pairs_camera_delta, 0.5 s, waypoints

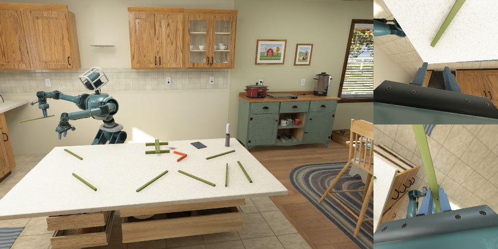R -1374 -83 2259, 6 97 24, -81 -9 58, 17. L -1055 103 1969, -38 77 51, -39 37 -84, 40. Base. Camera 1568, 0 -96 -29

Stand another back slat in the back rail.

R: position x=-23 y=-18 z=+16 rotation rx=+2.9 ry=-1.0 rz=+3.8 grip=-17 | L: position x=+40 y=+21 z=-21 rotation rx=+10.1 ry=-33.3 rz=-26.6 | base forward=+0 left=+0 turn_left=+0.0
